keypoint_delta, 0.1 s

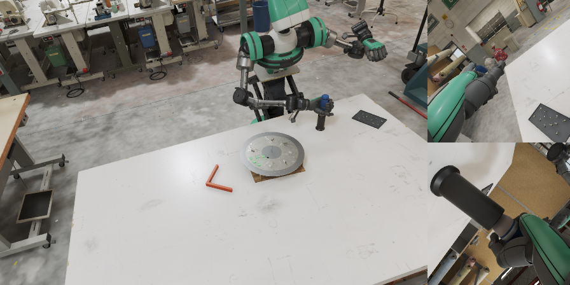R 495 937 1212, 76 12 -63, 62 14 77, 0, tips 34 58 107, 21 37 74, 5 39 76, -10 34 72, -22 33 70. L 723 795 1394, 11 91 -41, -23 42 88, 0, tips 64 -96 80, 22 -54 80, 5 -55 84, -12 -51 79, -29 -48 69. Base. Camera 1064, -8 66 75, 99 13 0

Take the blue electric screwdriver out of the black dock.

R499500501t501506495i500505487m500500489r500502486l500505484 L500500500t500500500i500500500m500500500r500500500l500500500 B500500500
